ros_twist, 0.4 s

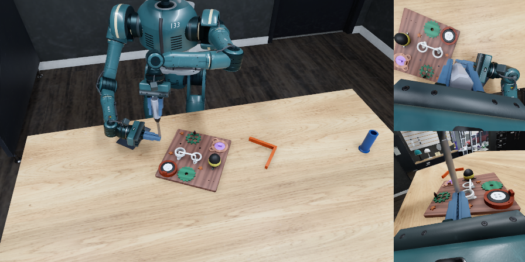R 520 50 93, 0 99 -11, 100 0 0, 2. L 530 59 252, 34 0 -94, 0 -100 0, 28. Base. Camera 1373 361 1044, -69 -11 -72, -15 99 -1

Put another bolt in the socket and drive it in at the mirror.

right_twist: {linear: {x: 0.000, y: 0.000, z: 0.000}, angular: {x: 0.01, y: 0.00, z: 0.01}}
right_gripper: {position: 0.000}
left_twist: {linear: {x: 0.000, y: -0.001, z: 0.012}, angular: {x: 0.00, y: 0.00, z: 0.00}}
left_gripper: {position: 0.000}
cmd_vel: {linear: {x: 0.000, y: 0.000}, angular: {z: 0.000}}
